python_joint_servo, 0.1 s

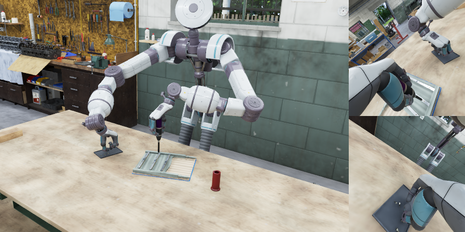R joints 85 22 -94 53 102 -99 -146, 707 -180 778, 0 0 -100, -100 5 0, 0, tips 24 44 133, 27 73 135, 9 54 92. L joints 59 45 -59 124 31 -83 54, 597 99 935, -3 3 -100, -98 20 4, 23, tips 21 -30 153, 34 -72 154, 9 -74 154. Torso joints 525. Base. Camera 1921 1086 1608, -79 -52 -33, -56 83 3
right.servo_j([1.481, 0.385, -1.647, 0.924, 1.781, -1.730, -2.555])
right.gripper.move(0.000)
right.move_thumb(0.024, 0.044, 0.133)
right.move_index(0.027, 0.073, 0.135)
right.move_middle(0.009, 0.054, 0.092)
left.servo_j([1.030, 0.778, -1.033, 2.167, 0.545, -1.447, 0.937])
left.gripper.move(0.023)
left.move_thumb(0.021, -0.030, 0.153)
left.move_index(0.034, -0.072, 0.154)
left.move_middle(0.009, -0.074, 0.154)
torso.move(0.525)
base.move(0.000, 0.000, 0.000)

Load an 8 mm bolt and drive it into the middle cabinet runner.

right.servo_j([1.481, 0.386, -1.647, 0.925, 1.781, -1.730, -2.554])
right.move_thumb(0.024, 0.044, 0.134)
right.move_middle(0.009, 0.055, 0.092)
left.servo_j([1.023, 0.777, -1.036, 2.163, 0.536, -1.438, 0.937])
left.gripper.move(0.008)
left.move_thumb(0.025, -0.067, 0.140)
left.move_index(0.030, -0.054, 0.147)
left.move_middle(0.007, -0.057, 0.145)
